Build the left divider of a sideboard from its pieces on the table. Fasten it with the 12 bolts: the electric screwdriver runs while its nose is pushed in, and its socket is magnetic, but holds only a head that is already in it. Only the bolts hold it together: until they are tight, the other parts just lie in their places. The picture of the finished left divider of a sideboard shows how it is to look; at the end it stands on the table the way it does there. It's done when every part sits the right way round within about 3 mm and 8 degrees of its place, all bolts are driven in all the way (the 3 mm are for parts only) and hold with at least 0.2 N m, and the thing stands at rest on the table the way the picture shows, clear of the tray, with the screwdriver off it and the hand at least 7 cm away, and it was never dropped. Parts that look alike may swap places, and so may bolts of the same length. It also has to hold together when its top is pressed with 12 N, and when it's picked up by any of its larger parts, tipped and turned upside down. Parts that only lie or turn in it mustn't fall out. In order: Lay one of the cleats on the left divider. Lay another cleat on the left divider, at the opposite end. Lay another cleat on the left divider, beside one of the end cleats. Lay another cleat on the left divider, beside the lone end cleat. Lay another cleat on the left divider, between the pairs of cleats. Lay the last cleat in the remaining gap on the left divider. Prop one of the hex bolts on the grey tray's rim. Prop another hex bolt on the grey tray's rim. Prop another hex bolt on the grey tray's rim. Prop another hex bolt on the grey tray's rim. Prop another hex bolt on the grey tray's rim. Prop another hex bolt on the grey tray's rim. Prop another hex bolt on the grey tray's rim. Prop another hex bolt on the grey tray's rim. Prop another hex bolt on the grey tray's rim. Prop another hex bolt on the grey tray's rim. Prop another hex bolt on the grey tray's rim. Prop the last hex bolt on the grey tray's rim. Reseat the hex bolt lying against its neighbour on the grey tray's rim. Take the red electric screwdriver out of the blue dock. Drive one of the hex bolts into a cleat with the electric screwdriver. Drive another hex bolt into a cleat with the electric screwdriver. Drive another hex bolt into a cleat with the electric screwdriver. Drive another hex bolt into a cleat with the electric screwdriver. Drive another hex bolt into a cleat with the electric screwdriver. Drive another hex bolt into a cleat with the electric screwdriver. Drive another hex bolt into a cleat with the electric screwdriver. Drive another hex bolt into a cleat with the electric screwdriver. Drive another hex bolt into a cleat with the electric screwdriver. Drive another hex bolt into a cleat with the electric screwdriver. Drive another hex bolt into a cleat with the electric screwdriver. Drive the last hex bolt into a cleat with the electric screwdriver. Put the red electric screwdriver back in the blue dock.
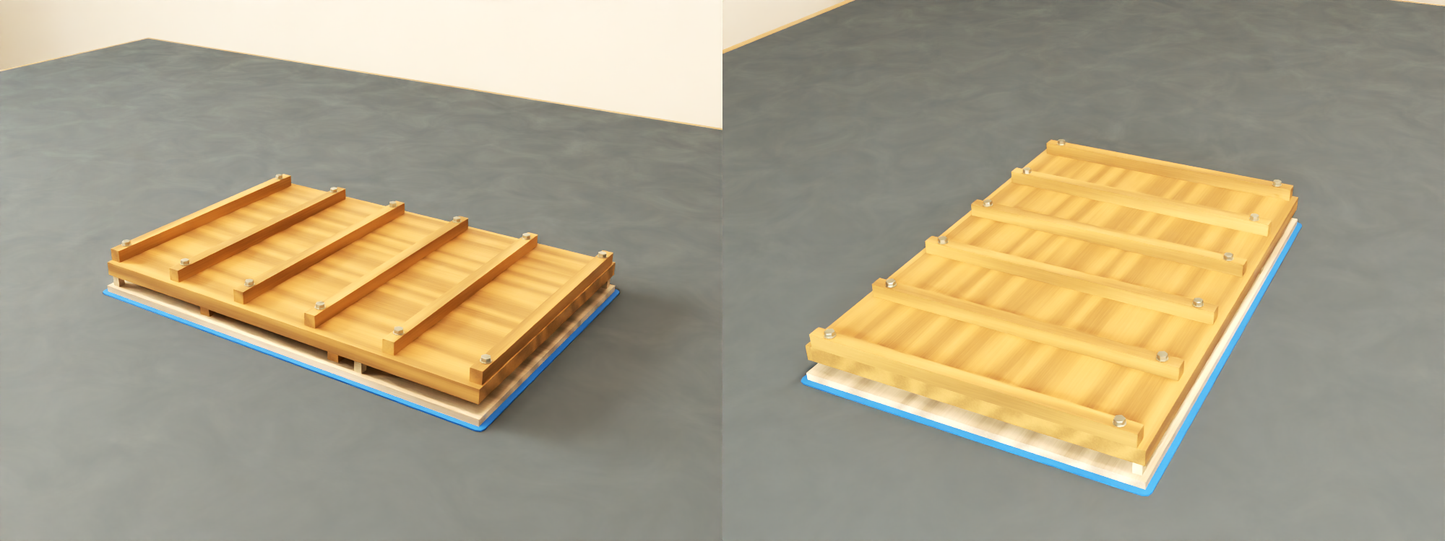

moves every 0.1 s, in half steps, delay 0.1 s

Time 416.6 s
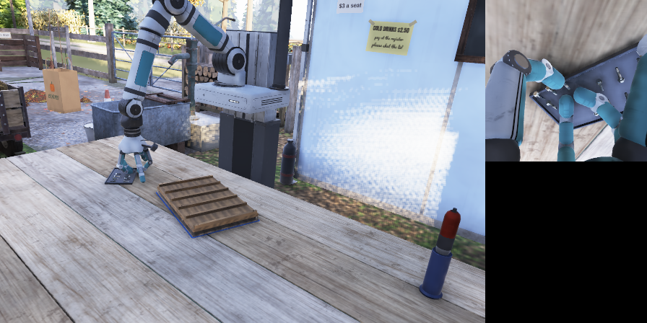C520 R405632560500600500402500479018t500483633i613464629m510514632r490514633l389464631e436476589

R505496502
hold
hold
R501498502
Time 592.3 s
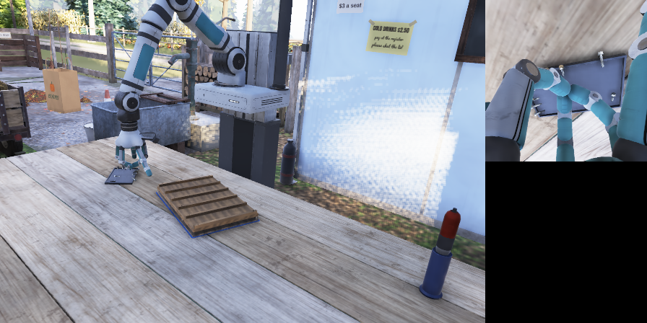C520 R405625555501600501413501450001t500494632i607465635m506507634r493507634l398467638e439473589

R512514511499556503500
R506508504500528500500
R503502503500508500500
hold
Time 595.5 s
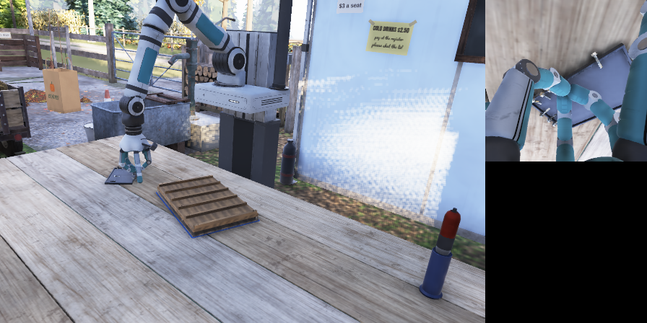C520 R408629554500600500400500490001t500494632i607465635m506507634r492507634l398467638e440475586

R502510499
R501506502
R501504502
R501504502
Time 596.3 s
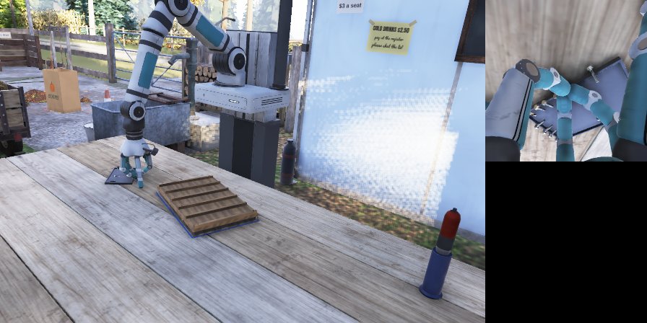C520 R409632552500600500400500490001t500494632i607465635m506507634r493506634l398467638e439478584

hold
Rm497499498r503499498
Rm499500499r501500499
Rt500499500m500501500r500501500
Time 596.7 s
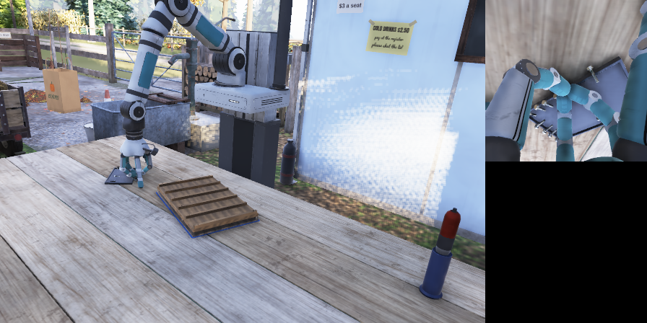C520 R409632552500600500400500490001t500494632i607465635m506507634r493506634l398467638e439478584

hold
Rt500498500m501501500r499501500
Rt500498500m501502500r499502500
Rt500497500m502503500r498503500
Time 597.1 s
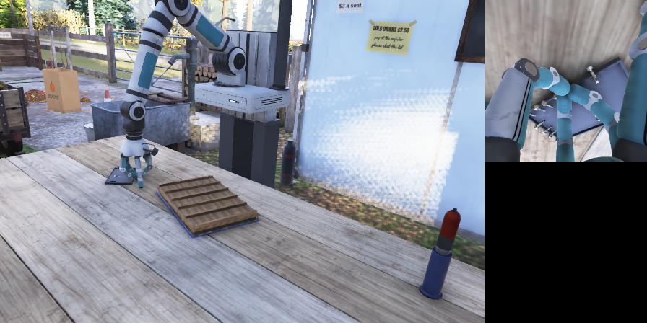C520 R409632552500600500400500490002t500493632i607465635m506507633r492507633l398467638e439478584

Rt500493500i502499499m504507500r496507500l497499498
Rt500492501i504499497m505508500r496509500l493498495
Ri505498496m503505500r498506500l492497494
Rm501502500r500502500l493498494
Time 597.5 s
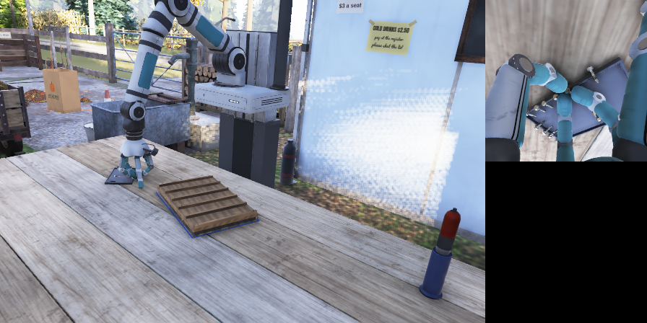C520 R409632552500600500400500490014t500486632i607465634m509512633r489512633l396466636e439478584

Ri503499497r501499500l495498496
Ri503499497l497499497
Rr501499500
hold
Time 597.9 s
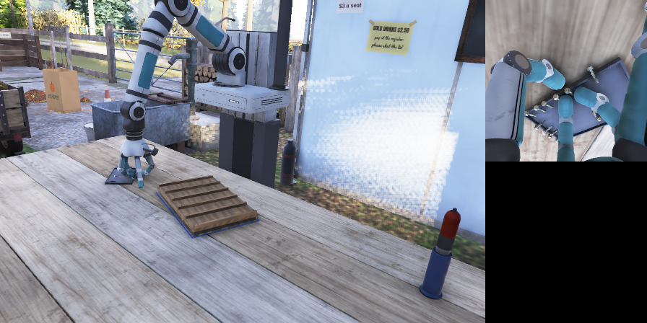C520 R409632552500600500400500490018t500483633i610464632m510514633r489514633l388464630e439478584

Ri503499497
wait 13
Rt500499500
R499484503r500501500
R499460503t500499500
R496452495500520500500
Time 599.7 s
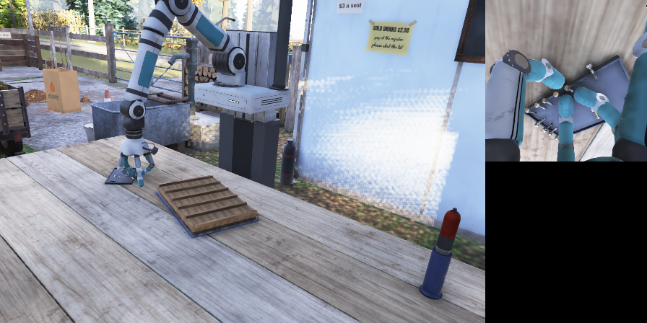C520 R409630552500600500400500490019t500483633i611464631m510514633r490514633l388464629e440477585

R494460487500548500500
R489476480500572500500
R485492475500588500500
R485502474500594500500
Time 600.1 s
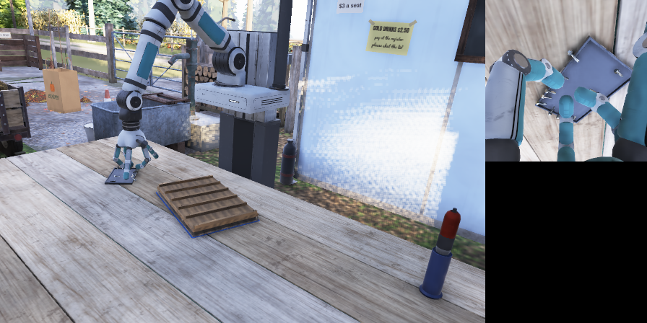C520 R407623548499600500405499531019t500482633i611464631m510514633r490514633l388464629e443472587

R487504475499594498500
R488504477500594500500
R485504475500596500500
R485504475498596501500
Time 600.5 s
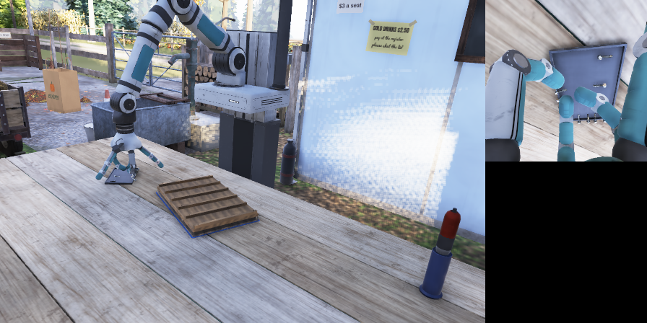C520 R404624542500600501449500586019t500482633i611464631m510514633r490514633l388464629e441476584

R486504477498596501500
R488504479500586500500
R491504480500570500500
R494500487501546502500
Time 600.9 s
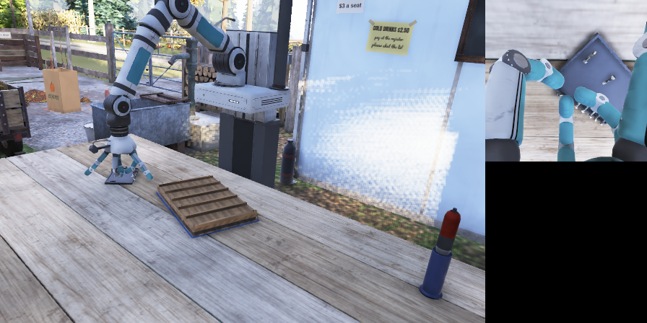C520 R401626537501600500515500599019t500482633i611464631m510514633r490514633l388464629e440479582

hold
hold
R501498502498500501500
hold
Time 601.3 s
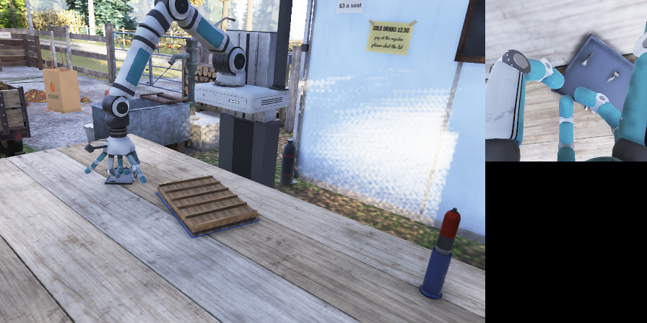C520 R400626536500600500528500596019t500482633i611464631m510514633r490514633l388464629e440481581

hold
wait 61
R495502504
R480510509
R466518512500502500500
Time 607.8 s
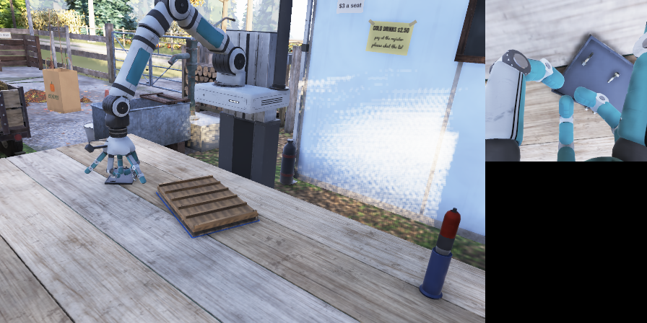C520 R400626536500600500528500596019t500482633i611464631m510514633r490514633l388464629e440481581

R470520510
R482518508500502500500
R494512506
R497508503
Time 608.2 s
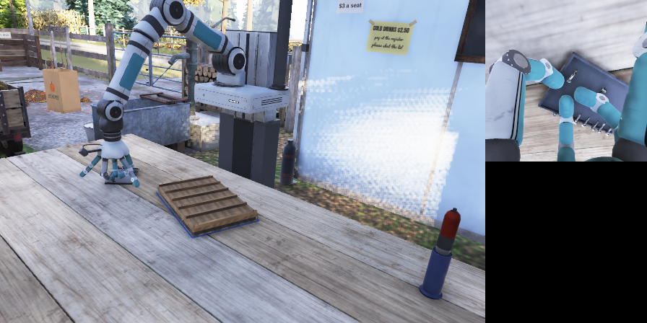C520 R394630537500600500529500596019t500482633i611464631m510514633r490514633l388464629e436485581

R499506503
R499504503
hold
hold
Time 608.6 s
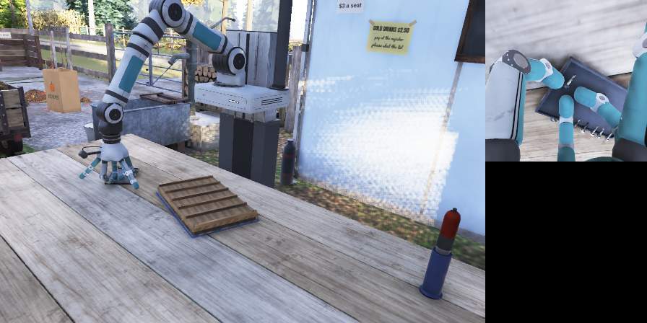C520 R394632538500600500530500595019t500482633i611464631m510514633r490514633l388464629e435487581

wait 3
Rt500501500m499499500r501499500
Rt500505500m497496500r503496500
hold
Rt500505500m497496500r503496500
Rt500505500m497496500r503495500
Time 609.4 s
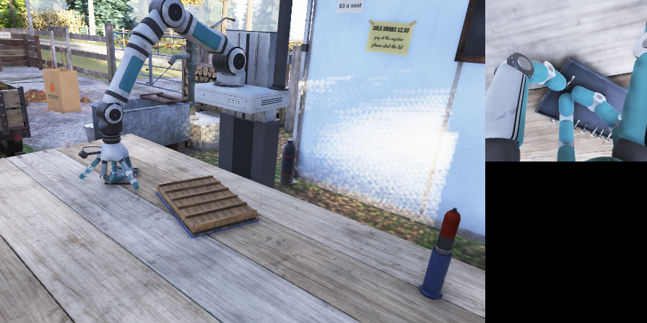C520 R394632538500600500530500595013t500486633i611464631m509512633r492512633l388464629e435487581

Rt500505500m497496500r503495500
Rt500505500m497496500r503495500
Rt500505500m496495501r505495501
Rt500501499m498499498r502499498
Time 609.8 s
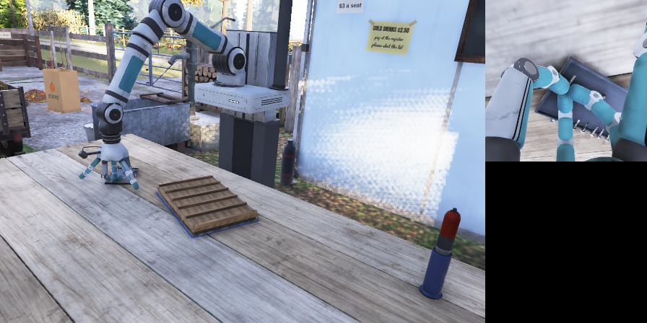C520 R394632538500600500530500595002t500492633i611464631m507507634r493507634l388464629e435487581

Rt500502498i499500500m497498497r503498497l503501503
Ri498501502m497498496r503498496l504501504
Rt500503498i497501502m496497497r504497497l505502505
Rt500503499i499501501l506502505
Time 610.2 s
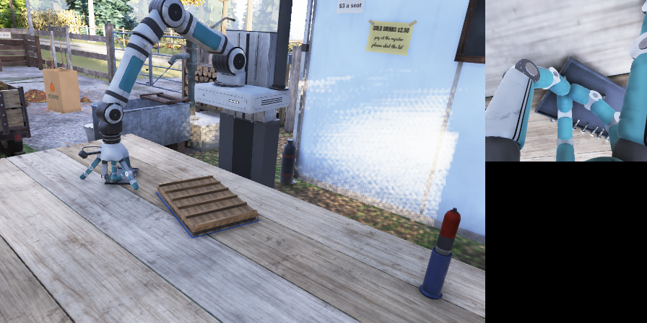C520 R394632538500600500530500595000t500493632i608465633m506507634r494506634l390464632e435487581

Ri499500501l503501503
hold
R503500508l502500501
R506500517l501500501
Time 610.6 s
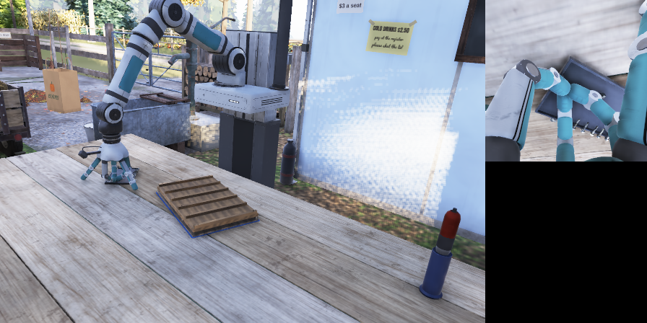C520 R394632538500600500530500595000t500494633i606465635m506506634r494505634l394465635e435486581

R508500525
R510500524l501501501
R508500518l499500499
hold
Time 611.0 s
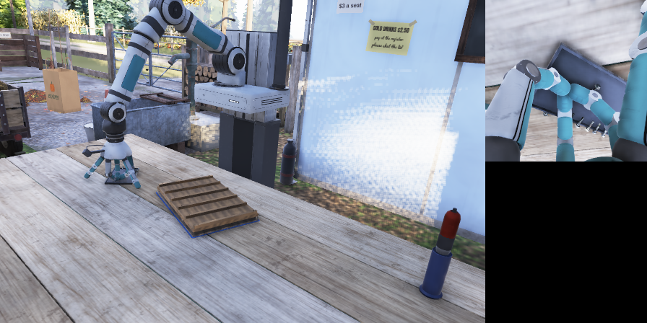C520 R395632542500600500530500595000t500494633i607465635m506506634r494505634l395466636e435485582

R501500504l500500499
Rl502501501
Rl503501502
Rl503501502
hold
Rt500502499i501500499r504498498l499500500
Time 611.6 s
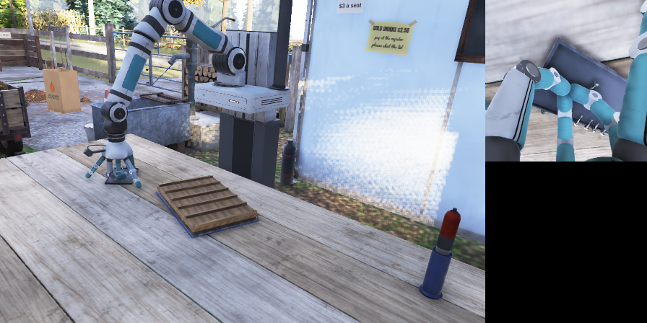C520 R396632543500600500530500595000t500494633i607465635m506506634r494505634l398467638e435484583

Rt500500499i503499497m498499498r503499498l494498496
Rt500499500i505499496m499500499r501501499l492497494
Rt500495500i506498494m501503499r499504499l493497494
Rt500492500i507498494m503506499r497506499l495498495
Rt500489500i504499496m505508499r496508499l497499497
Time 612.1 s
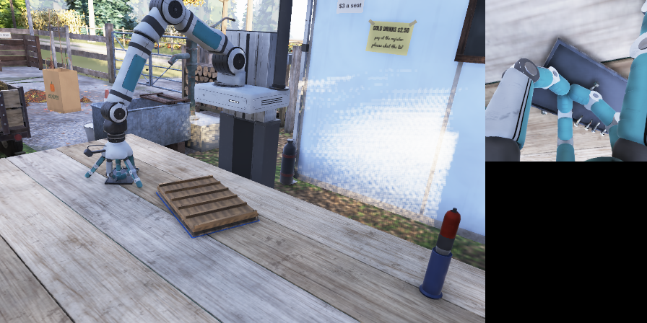C520 R396632543500600500530500595003t500491632i609465633m507508633r494507633l390464632e435484582

Rm504506500
Ri503499497
Ri502499498l499500499
R499494503
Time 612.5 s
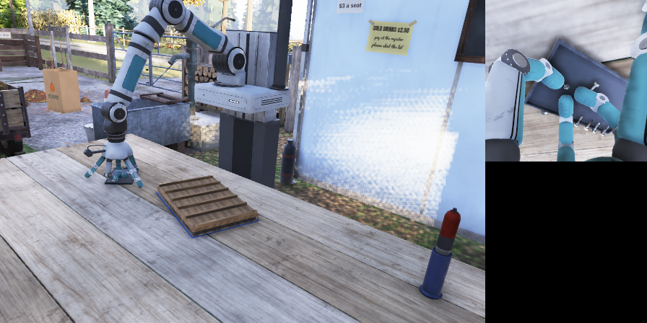C520 R396632543500600500530500595019t500482632i609465632m511514633r490514632l388463630e435484582

R499488503i504499496
R501490502
hold
hold
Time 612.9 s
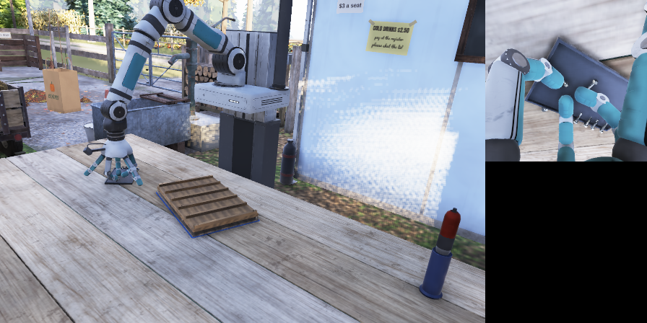C520 R396631543500600500530500595020t500482632i610464632m511514633r490514632l388463629e436483583

Ri502499497
hold
hold
Ri502499498
Ri502499498
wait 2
Ri504499496
hold
Ri503499498
hold
Ri504499496
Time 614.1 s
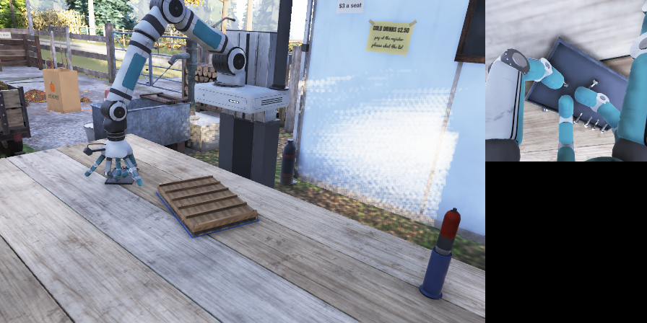C520 R396631543500600500530500595020t500482632i609464633m511514633r490514632l388463629e436483583

hold
hold
hold
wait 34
R501492502
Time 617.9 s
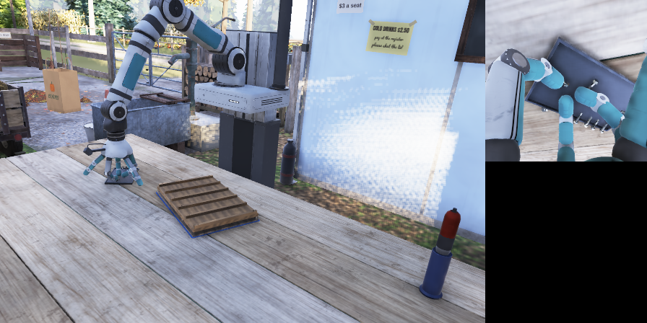C520 R396631543500600500530500595020t500482632i612464629m511514633r490514632l388463629e436483583

R501472502
R501454504499492498500
R502460506497462499500
R499478509496432499500
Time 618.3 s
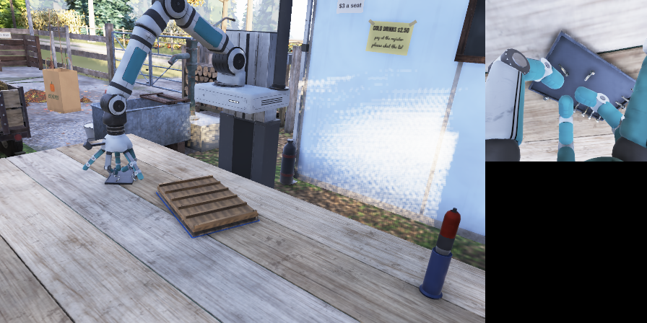C520 R396625543500600500524500597020t500482632i612464629m511514633r490514632l388463629e437480585

R498492513495416498500
R498498513495412498500
R498502513497410497500
R500502513496408495500
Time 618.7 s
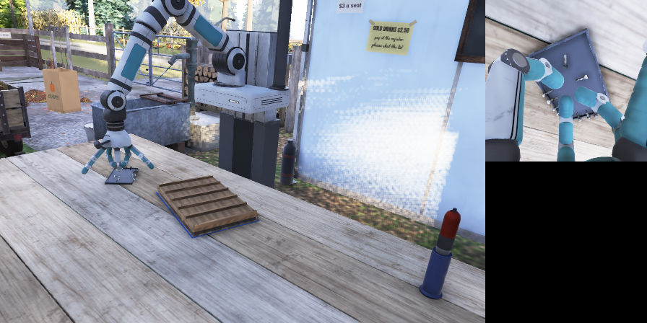C520 R396623545503600497462504592020t500482632i612464629m511515633r490514632l388464629e437477587

R500502513498408494500
R498502513498408494500
R500502513498406494500
R500504513500410494500
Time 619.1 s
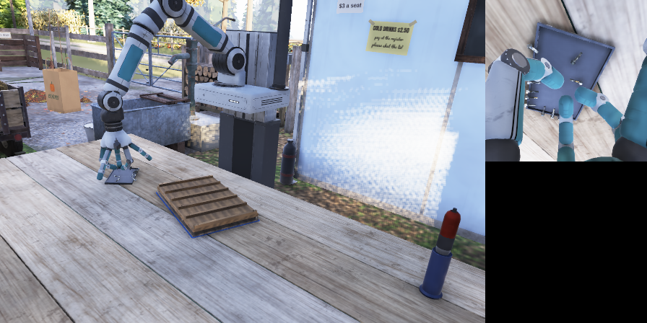C520 R396624547507600499416507553020t500482632i612464629m511515633r490514632l388464629e435479588

R501502510501424496500
R500500506501442497500
R501500504501468497500
R501500502
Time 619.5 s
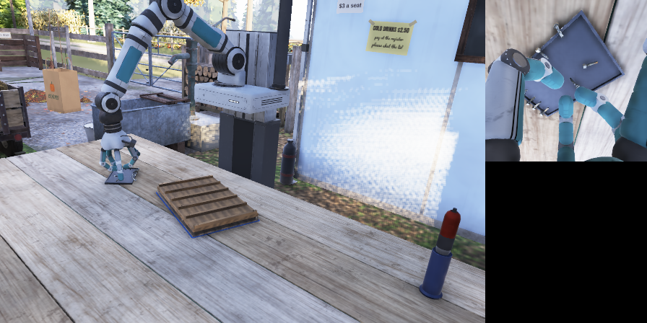C520 R396625549510599505401510495020t500482632i612464629m511515633r490514632l388464629e434480587

hold
hold
hold
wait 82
R501494502498496501500
